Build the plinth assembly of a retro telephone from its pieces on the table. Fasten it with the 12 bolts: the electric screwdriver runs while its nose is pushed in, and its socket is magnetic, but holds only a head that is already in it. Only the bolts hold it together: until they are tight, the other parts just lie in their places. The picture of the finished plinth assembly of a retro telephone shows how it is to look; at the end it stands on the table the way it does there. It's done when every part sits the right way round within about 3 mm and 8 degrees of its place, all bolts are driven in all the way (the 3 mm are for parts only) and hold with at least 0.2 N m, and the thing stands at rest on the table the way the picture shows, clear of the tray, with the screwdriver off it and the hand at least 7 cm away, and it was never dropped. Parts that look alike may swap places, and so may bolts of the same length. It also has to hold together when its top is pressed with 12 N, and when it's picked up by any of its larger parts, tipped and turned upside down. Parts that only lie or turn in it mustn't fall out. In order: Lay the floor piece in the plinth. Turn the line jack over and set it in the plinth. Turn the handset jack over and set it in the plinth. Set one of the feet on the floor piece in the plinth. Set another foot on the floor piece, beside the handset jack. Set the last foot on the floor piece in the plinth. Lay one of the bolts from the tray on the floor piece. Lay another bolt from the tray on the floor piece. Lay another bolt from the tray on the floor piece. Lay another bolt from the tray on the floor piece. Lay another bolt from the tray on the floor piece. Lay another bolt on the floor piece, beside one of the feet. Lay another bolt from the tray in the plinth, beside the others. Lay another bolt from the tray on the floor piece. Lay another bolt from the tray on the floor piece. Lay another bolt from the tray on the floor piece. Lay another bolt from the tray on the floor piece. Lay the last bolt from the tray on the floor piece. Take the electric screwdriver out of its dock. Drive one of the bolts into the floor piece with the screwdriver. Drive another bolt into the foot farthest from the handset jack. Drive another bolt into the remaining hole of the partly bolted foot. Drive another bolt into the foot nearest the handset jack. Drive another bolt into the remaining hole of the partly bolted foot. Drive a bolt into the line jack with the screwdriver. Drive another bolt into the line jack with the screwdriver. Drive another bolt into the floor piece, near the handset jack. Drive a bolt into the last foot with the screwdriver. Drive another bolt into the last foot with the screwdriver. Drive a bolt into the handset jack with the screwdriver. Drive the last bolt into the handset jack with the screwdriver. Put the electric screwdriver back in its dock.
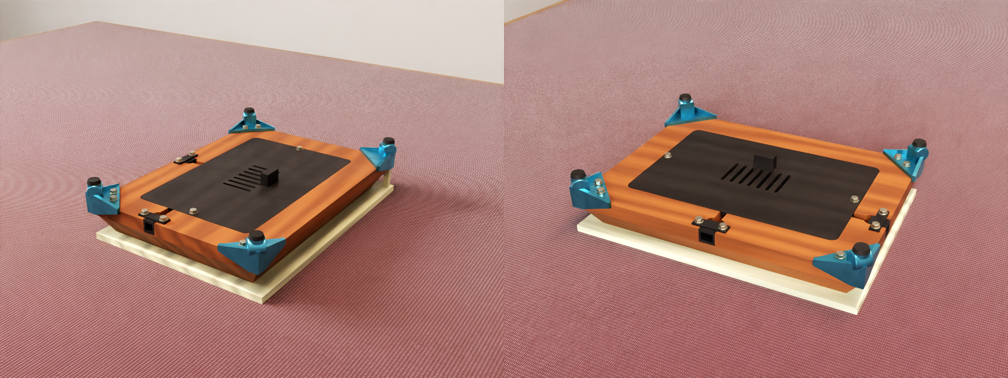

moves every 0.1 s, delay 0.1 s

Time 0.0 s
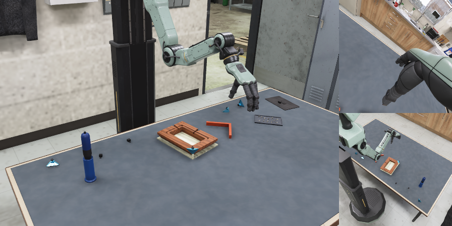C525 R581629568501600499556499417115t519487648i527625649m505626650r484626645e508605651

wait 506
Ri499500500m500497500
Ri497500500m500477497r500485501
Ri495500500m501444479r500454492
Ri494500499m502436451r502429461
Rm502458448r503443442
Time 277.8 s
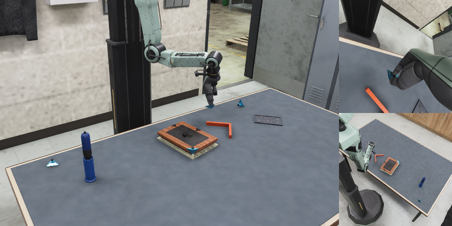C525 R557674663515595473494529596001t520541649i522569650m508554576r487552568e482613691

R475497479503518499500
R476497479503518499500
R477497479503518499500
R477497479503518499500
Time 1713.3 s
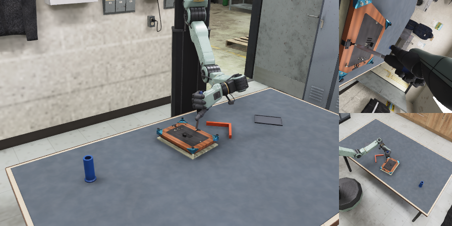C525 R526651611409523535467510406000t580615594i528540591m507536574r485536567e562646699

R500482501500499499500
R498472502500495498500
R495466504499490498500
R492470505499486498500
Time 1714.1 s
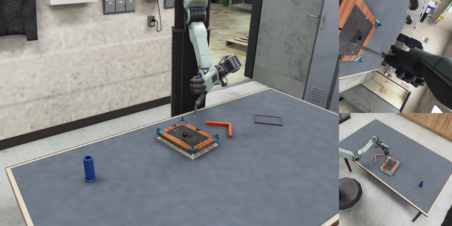C525 R522634612404527509494511401000t580615594i528540591m507536574r485536567e558654707

R491492506500483498500
R491494505500483498500
R491496504499483498500
R492497504499483498500
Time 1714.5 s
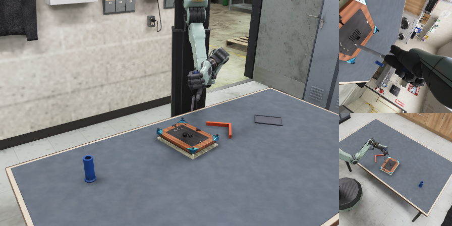C525 R518631613406530483521510403000t580615594i528540591m507536574r485536567e552661714

R493498505500483498500
R493499505500483498500
R493501505500483497500
R493503504500482497500
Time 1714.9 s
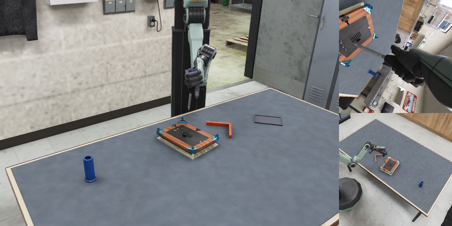C525 R515630614414531459546509411000t580615594i528540591m507536574r485536567e545666722

R494504504500482497500
R494506505500483497500
R494508505500483497500
R494512505500482497500
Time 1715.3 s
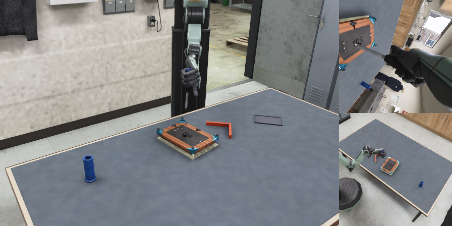C525 R513632615429533438568506427000t580615594i528540591m507536574r485536567e537669728

R494513505500482498500
R494520505500482498500
R495527505501483497500
R496530504501488497500
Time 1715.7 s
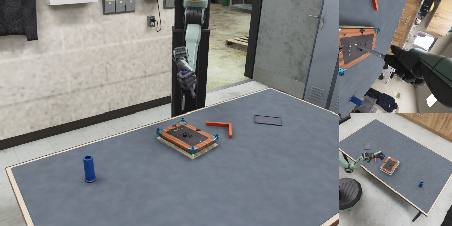C525 R512638617449534421585504448000t580615594i528540591m507536574r485536567e531671735

R498527502501493498500
R500518501501496499500
R500507501
R500501501501500500500
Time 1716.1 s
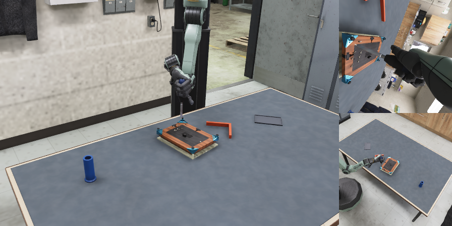C525 R511649618461535415591502459000t580615594i528540591m507536574r485536567e530673741

hold
hold
hold
R500499500501500500500
hold
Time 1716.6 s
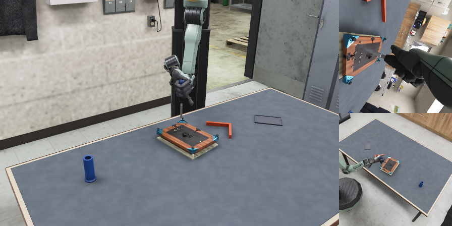C525 R511650618461535415591503459000t580615594i528540591m507536574r485536567e530673742

hold
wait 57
R500500500
R500503500
R500505500
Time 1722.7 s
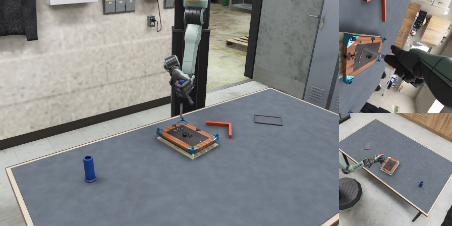C525 R511650618461535415591503459000t580615594i528540591m507536574r485536567e530673741

R501506501
R501506501
hold
hold
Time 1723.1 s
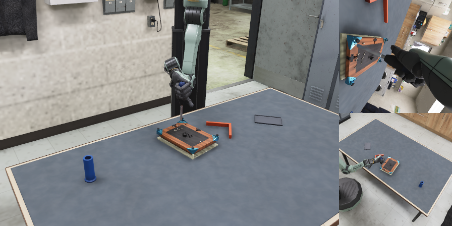C525 R512653618461535415591503459000t580615594i528540591m507536574r485536567e530674743

R500499500
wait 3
R500500500
R500501500
R501502501
R501502501
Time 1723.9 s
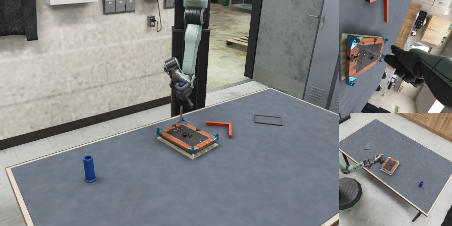C525 R511653618461535415591503459000t580615594i528540591m507536574r485536567e530674743

hold
hold
hold
hold
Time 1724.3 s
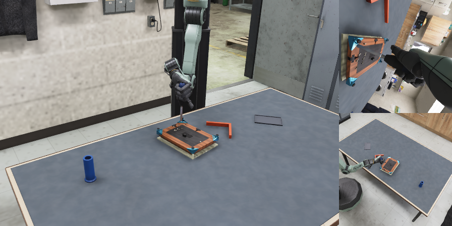C525 R512654618461535415591503459000t580615594i528540591m507536574r485536567e531674744

hold
hold
R500500501
R500501501
